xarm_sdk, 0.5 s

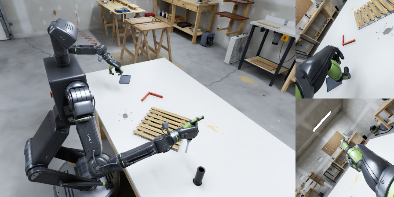R 531 -477 292, 79 60 11, 58 -80 15, 0, tips 65 95 79, 22 35 63, 6 32 58, -11 29 52, -27 35 68. L 401 289 173, 0 0 -100, -82 57 0, 17, tips 18 -25 107, 17 -70 108, 6 -43 74, -10 -41 66, -22 -39 60. Base. Camera -52 -1002 942, 41 70 -59, 88 -48 4
right.set_servo_cartesian([531.2, -476.7, 292.5, 54.8, -79.4, 161.7])
right.set_gripper_position(0)
right.move_thumb(65.3, 94.9, 79.4)
right.move_index(21.7, 35.1, 63.3)
right.move_middle(5.6, 32.1, 57.7)
right.move_ring(-11.2, 29.1, 52.2)
right.move_little(-26.8, 35.1, 67.6)
left.set_servo_cartesian([401.3, 289.1, 172.6, 179.9, -0.1, -124.9])
left.set_gripper_position(149)
left.move_thumb(17.6, -24.5, 106.6)
left.move_index(17.2, -69.6, 107.9)
left.move_middle(6.4, -43.2, 74.0)
left.move_ring(-9.7, -40.7, 65.5)
left.move_little(-21.7, -38.9, 59.6)
base.move(0.0, 0.0, 0.0)

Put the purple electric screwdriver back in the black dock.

right.set_servo_cartesian([535.2, -551.0, 313.5, 55.6, -79.1, 144.2])
right.set_gripper_position(2)
right.move_thumb(64.7, 95.2, 79.4)
right.move_index(21.9, 37.3, 60.5)
right.move_middle(5.4, 35.7, 56.1)
right.move_ring(-11.5, 30.8, 49.5)
right.move_little(-27.1, 35.7, 65.1)
left.set_servo_cartesian([400.6, 289.0, 172.9, 179.9, -0.1, -124.9])
left.set_gripper_position(148)
left.move_thumb(17.5, -24.3, 106.6)
left.move_index(17.3, -69.7, 107.9)
left.move_middle(6.4, -42.9, 74.0)
left.move_ring(-9.7, -40.8, 65.6)
left.move_little(-21.6, -38.9, 59.6)
